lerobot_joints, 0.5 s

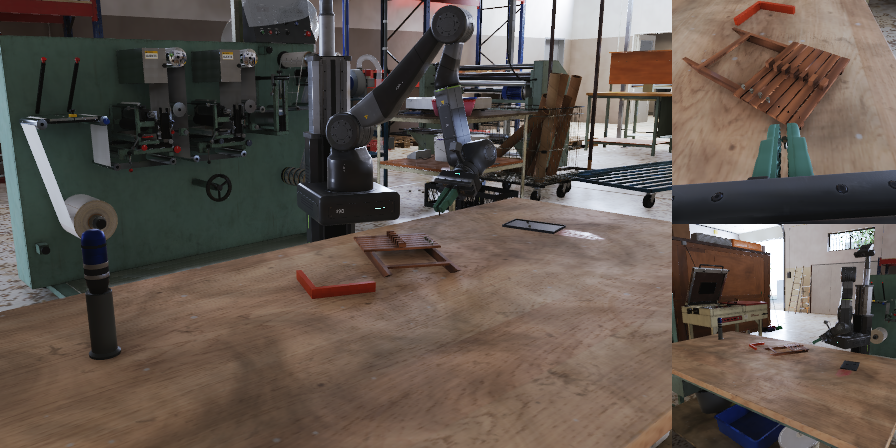R joints -46 54 113 -67 62 -15, 461 113 89, 42 -74 -53, -86 -50 1, 6. Torso joints 439. Base. Camera 1902 -624 420, -93 29 -23, 30 95 -1
{"j1.pos": -45.7, "j2.pos": 53.5, "j3.pos": 112.7, "j4.pos": -66.7, "j5.pos": 62.2, "j6.pos": -15.3, "grip.pos": 5, "t1.pos": 438.7, "forward.pos": 0.0, "left.pos": 0.0, "turn_left.pos": 0.0}

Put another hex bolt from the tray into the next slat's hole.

{"j1.pos": -42.6, "j2.pos": 66.0, "j3.pos": 108.8, "j4.pos": -69.9, "j5.pos": 76.0, "j6.pos": -5.0, "grip.pos": 0, "t1.pos": 438.8, "forward.pos": 0.0, "left.pos": 0.0, "turn_left.pos": 0.0}
